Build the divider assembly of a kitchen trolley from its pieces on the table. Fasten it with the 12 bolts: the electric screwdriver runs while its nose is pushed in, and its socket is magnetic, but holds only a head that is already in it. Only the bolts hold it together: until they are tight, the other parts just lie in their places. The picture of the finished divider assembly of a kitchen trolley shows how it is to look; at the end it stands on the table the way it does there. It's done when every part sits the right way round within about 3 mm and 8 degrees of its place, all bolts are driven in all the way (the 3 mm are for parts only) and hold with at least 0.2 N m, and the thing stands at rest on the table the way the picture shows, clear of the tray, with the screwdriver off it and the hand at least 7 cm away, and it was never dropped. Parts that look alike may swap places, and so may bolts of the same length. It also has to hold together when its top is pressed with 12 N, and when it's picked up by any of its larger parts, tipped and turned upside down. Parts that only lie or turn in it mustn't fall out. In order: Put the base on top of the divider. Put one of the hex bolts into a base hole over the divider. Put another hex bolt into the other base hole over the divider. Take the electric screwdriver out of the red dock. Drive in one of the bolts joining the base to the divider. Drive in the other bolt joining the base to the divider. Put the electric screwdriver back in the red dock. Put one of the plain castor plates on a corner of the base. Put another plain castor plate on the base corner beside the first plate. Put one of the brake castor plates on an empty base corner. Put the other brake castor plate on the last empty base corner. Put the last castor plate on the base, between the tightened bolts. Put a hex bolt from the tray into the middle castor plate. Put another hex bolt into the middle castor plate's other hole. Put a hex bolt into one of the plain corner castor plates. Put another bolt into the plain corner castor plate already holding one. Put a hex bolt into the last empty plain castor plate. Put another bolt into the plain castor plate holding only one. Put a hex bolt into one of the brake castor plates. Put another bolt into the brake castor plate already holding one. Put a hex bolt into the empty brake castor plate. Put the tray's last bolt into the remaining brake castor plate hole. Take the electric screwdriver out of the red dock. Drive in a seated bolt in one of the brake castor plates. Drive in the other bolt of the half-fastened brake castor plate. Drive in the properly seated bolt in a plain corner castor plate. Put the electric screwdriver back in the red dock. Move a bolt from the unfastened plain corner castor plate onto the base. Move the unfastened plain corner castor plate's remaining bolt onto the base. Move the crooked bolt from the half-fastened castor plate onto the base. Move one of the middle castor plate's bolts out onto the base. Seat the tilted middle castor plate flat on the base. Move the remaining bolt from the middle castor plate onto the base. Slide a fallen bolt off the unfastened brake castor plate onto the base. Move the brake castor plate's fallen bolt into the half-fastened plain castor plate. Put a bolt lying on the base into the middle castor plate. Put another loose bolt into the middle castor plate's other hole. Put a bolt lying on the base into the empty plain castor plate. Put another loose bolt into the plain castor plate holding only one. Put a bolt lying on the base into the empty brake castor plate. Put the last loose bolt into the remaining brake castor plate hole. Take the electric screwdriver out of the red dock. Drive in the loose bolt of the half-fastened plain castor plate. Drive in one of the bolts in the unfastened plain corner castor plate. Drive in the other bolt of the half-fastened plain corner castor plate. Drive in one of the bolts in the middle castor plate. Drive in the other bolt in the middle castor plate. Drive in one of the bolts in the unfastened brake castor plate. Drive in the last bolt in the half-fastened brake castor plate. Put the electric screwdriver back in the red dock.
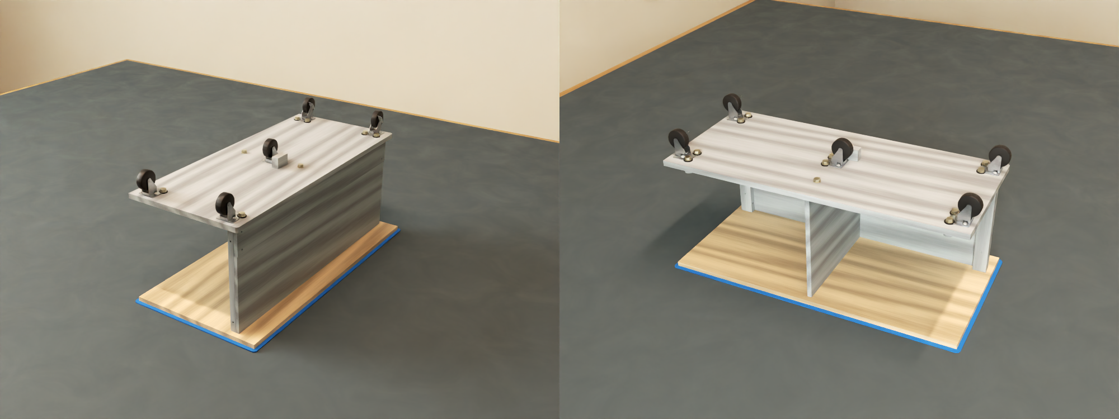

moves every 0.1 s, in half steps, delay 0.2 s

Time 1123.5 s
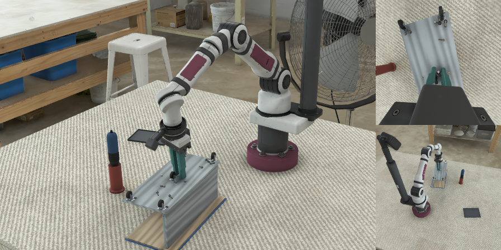C524 R484691589507598521566511426013

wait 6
R500500500500500500497
R500500500500500500507
hold
R500500500500500500497
hold
hold
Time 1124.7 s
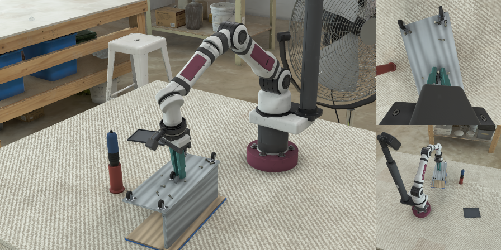C524 R484691589507598521566511426010

hold
hold
hold
hold
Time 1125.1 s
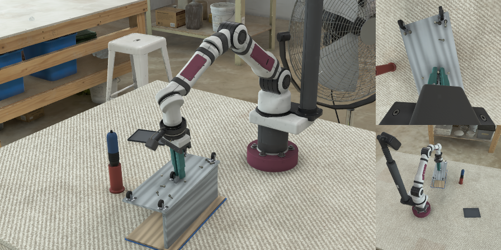C524 R484691589507598521566511426006

hold
hold
hold
hold
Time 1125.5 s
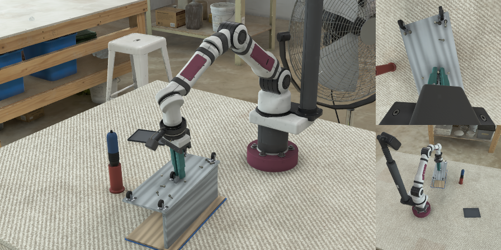C524 R484691589507598521566511426006

hold
hold
hold
R502500499
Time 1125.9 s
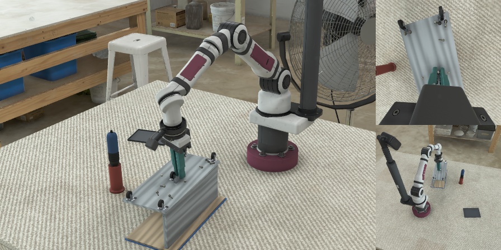C524 R484691589507598521566511426006

R503498501
R503496501
R503496501
R503496501
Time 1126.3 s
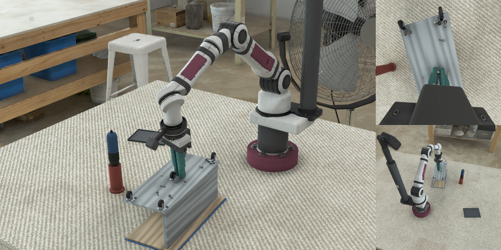C524 R484691589507598521566511426006

R503494501
R504494502
R504494502
R501496502
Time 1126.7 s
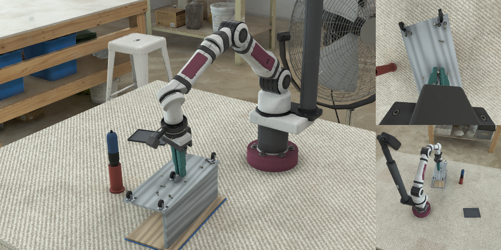C524 R485690589506598521566512426007

R500496500
hold
R501498502
hold
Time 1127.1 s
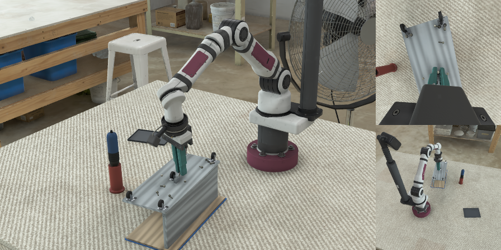C524 R485689589507598521566511426006

R500500500
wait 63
R500496500
R500492500
R500488500
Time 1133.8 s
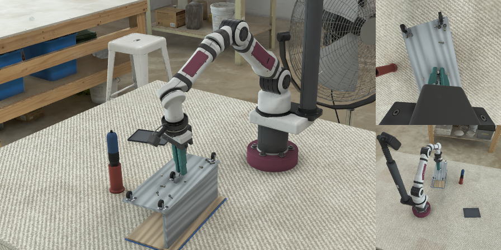C524 R485689589507598521566511426006

R501482502499496498500
R500480507495488496500
R498484513492478493500
R497494518485466490500
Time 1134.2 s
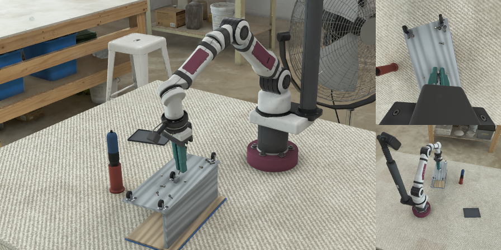C524 R486686590507598521567511427006

R493506525479454487500
R490512527472448488500
R484510525468446493500
R481504523466446497500
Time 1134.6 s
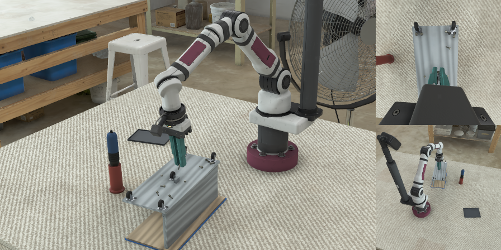C524 R485685593510599512583499445006

R481500523463448500500
R483498523464454505500
R485496522466458508500
R488500519473464509500
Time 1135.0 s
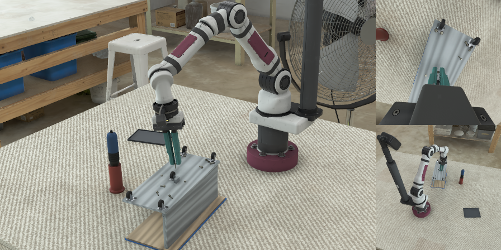C524 R481687598512599492598486483006

R490508515479474508500
R493516511485484506500
R497520506493492504500
R499520503
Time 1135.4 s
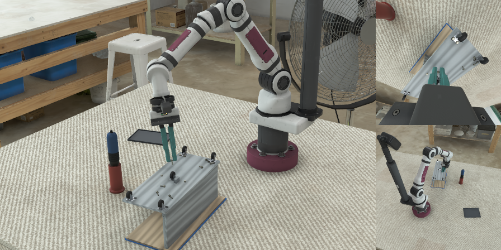C524 R478687602512596474599491511006

R500516500
R500510500
R500504500500498500500
R500502500
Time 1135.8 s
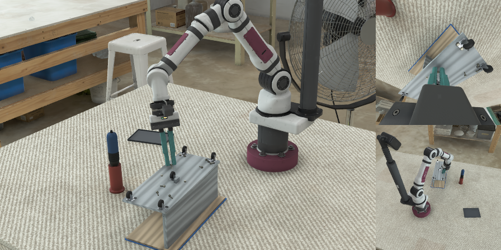C524 R477691603511595471599493515006

hold
hold
hold
hold
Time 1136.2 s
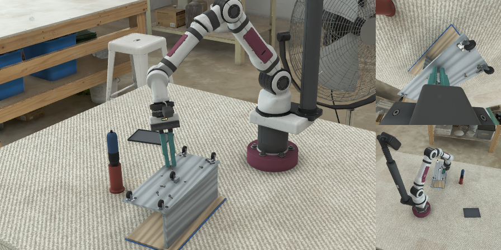C524 R477692603511595471599493516006

hold
hold
hold
hold
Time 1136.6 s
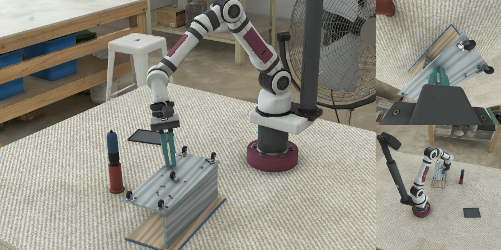C524 R477692603511595471599493516006

hold
hold
hold
hold
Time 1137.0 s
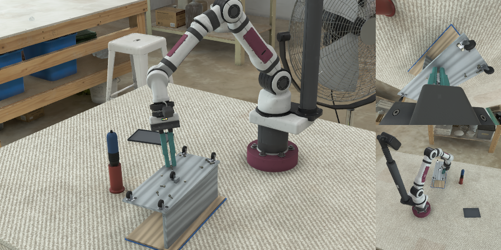C524 R477692603511595471599493516006

hold
hold
hold
hold
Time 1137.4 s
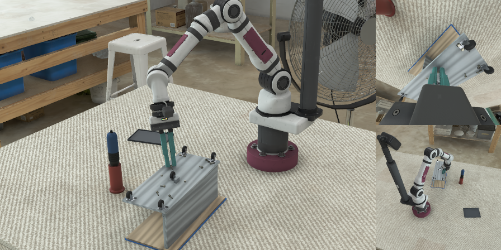C524 R477692603511595471599493516006

hold
hold
hold
hold
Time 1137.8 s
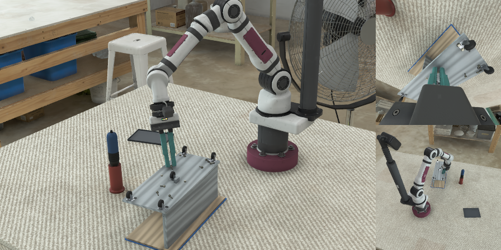C524 R477692603511595471599493516006

hold
hold
hold
hold
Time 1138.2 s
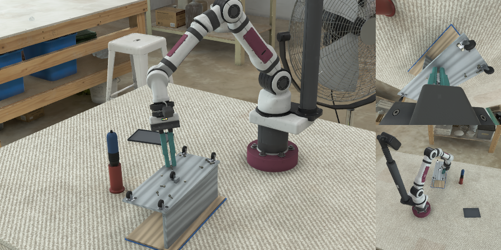C524 R477692603511595471599493516006

hold
hold
hold
hold
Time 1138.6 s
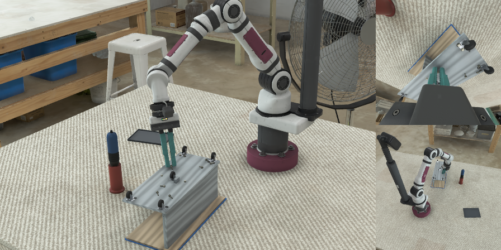C524 R477692603511595471599493516006

hold
hold
hold
hold
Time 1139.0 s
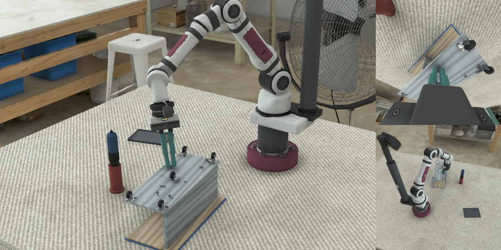C524 R477692603511595471599493516006

hold
hold
hold
hold
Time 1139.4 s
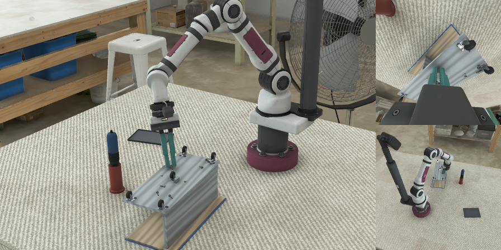C524 R477692603511595471599493516006

hold
hold
hold
hold
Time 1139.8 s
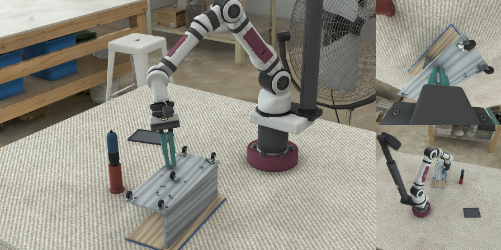C524 R477692603511595471599493516006

hold
R500500500500500500507
hold
hold
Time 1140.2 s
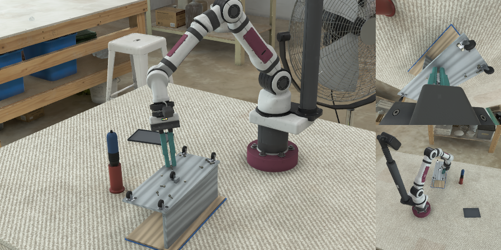C524 R477692603511595471599493516006

hold
hold
R500498500
R500494500
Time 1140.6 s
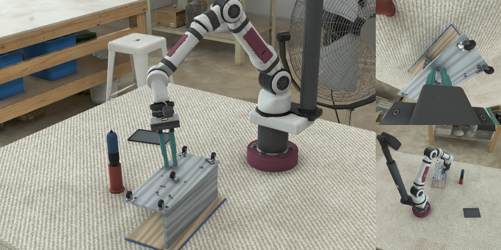C524 R477692603511595471599493516013

R502488499
R504482500500500500537
R515476503502498503500
R531468505503496505500
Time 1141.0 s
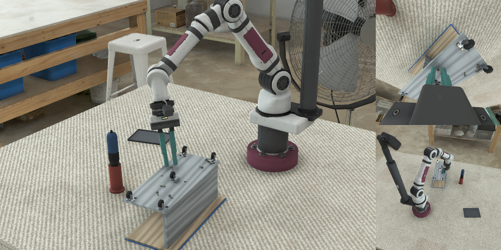C524 R477690603511595471599493516013

R549464509504492507500
R563464512507488508500
R577474513509484508500
R583486512514482508500
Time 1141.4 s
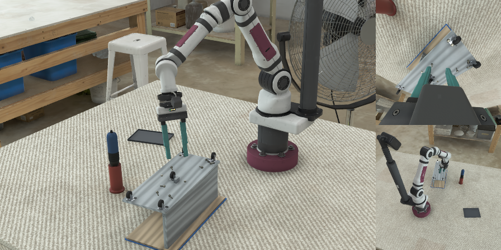C524 R484684604508596473598497518045

R576502512515482505500
R563512510513482502500
R546514508509486499500
R530512504506490499500
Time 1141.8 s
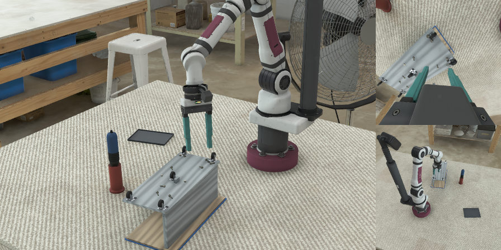C524 R499681607504598482595502530050

R514508501
hold
R500500500502500499500
R500500500
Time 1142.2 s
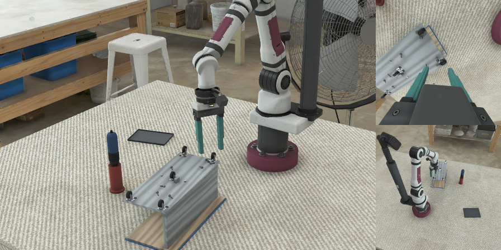C524 R506683608504599487593501537050

hold
hold
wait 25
R500500500500496500500
R501498502500490500500
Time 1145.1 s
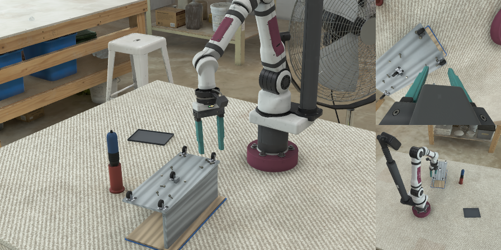C524 R506683608505599487593500537050

R503498501501482502500
R504496502500468504500
R505494504500454504500
R506492506501442506500
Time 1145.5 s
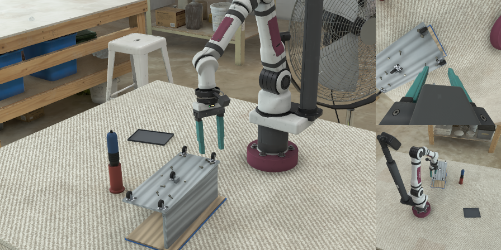C524 R507683608505599488589501546050

R504492507501436506500
R503494505501434506500
R502496503502434508500
R502498503502434508500
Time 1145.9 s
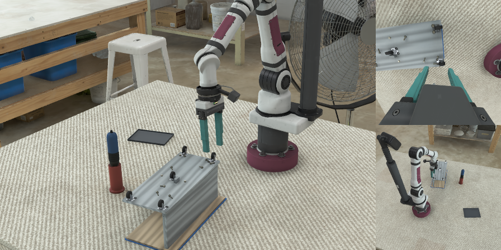C524 R507681610505599491561504579050

R500498504501432506500
R500498504501434506500
R499500503501434509500
R498502501501434509500
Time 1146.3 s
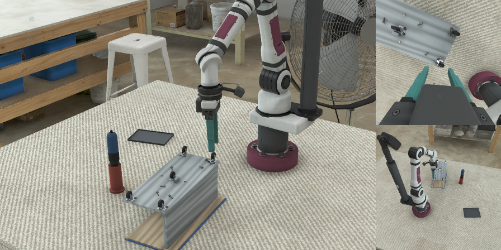C524 R507681610503600494516506599050

R498502501501434509500
R498502501501432509500
R498500501502432508500
R497500499502434508500
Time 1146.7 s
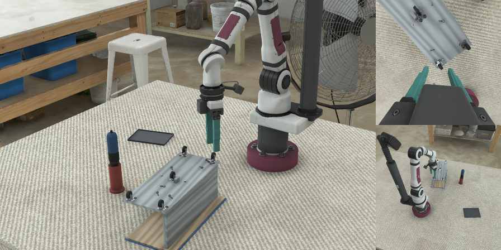C524 R507681610499600495467505594050

R499500498502434508500
R500502500504434507500
R499500503504434507500
R499500503506434506500
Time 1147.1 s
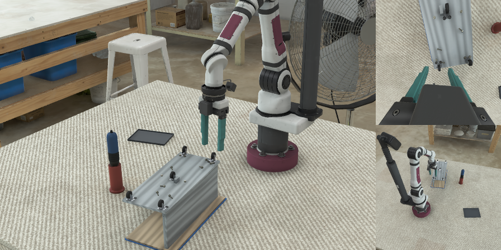C524 R507681610496600495426500567050

R500498500506434506500
R500498500507434505500
R499498503507434505500
R499498503506434503500
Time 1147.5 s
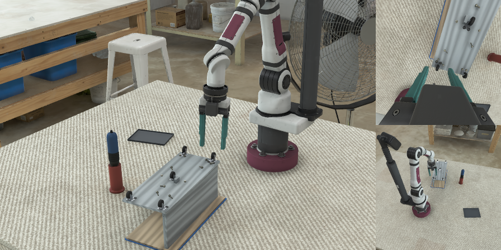C524 R507681610493600497403494524050

R499498503508432502500
R498498504509432504500
R497500502509434504500
R496500500508434502500
